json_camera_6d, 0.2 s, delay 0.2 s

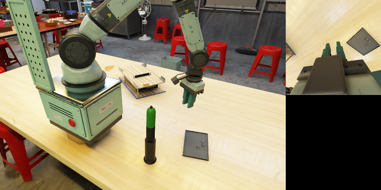R 203 36 863, -5 83 56, 53 49 -69, 22. Camera 579, -1 -86 -51
{"arm": {"position": [0.203, 0.036, 0.863], "rotation": [0.849, -0.261, 0.459, 0.526, 0.493, -0.693], "gripper": 0.022}}

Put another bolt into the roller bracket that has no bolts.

{"arm": {"position": [0.211, 0.079, 0.816], "rotation": [0.970, -0.111, 0.217, 0.242, 0.535, -0.809], "gripper": 0.022}}
